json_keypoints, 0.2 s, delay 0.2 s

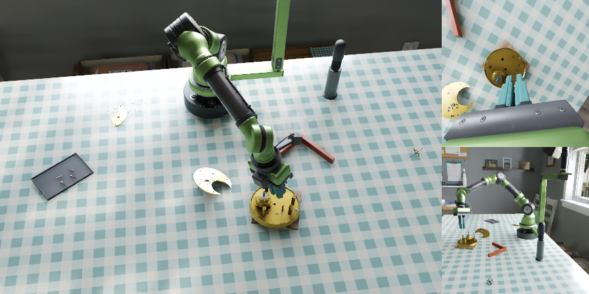R 464 126 883, -3 27 -96, 77 62 15, 8. Camera 1229 -98 1974, -64 7 -76, 11 99 0
{"arm": {"points": [468.0, 93.3, 998.5, 453.5, 117.1, 880.9, 475.2, 134.7, 885.2]}}

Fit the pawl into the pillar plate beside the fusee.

{"arm": {"points": [466.0, 102.5, 997.9, 449.5, 122.8, 879.8, 476.3, 134.0, 881.6]}}
